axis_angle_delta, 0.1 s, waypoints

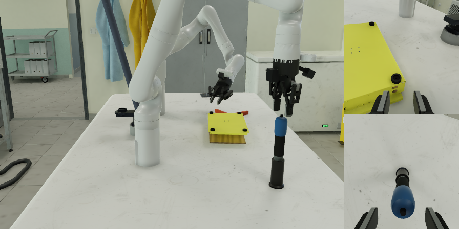R 489 -524 1022, 0 0 -100, 28 -96 0, 59. L 370 200 870, -43 -75 -51, -89 46 8, 31. Camera 166 -1569 1303, -1 96 -28, 100 1 -1

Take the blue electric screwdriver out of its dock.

right position: 0.0 -0.2 -3.9
left position: 0.6 6.2 0.3; rotation: 0.76 0.41 0.50 9.7; gripper: 5.7
